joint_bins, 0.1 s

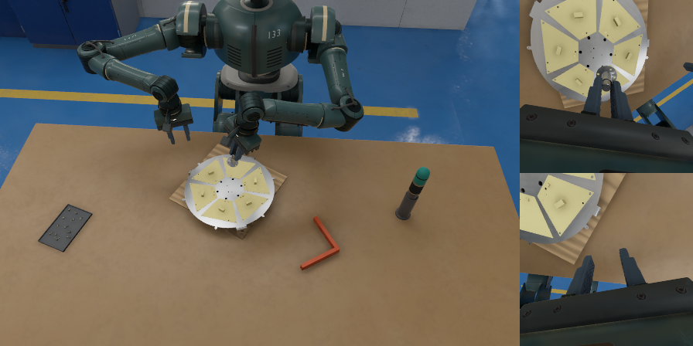R joints 84 65 -82 129 -89 90 46, 349 -227 142, 1 7 -100, 31 -95 -6, 40. L joints 78 14 -67 92 -96 97 29, 443 -33 190, -3 -25 -97, -72 -67 19, 14. Torso joints 330. Base. Camera 1258 98 1173, -60 -4 -80, -7 100 0

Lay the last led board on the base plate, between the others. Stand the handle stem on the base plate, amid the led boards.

128 128 127 129 127 131 122 92 131 124 125 122 128 128 94 16 128 128 128 128
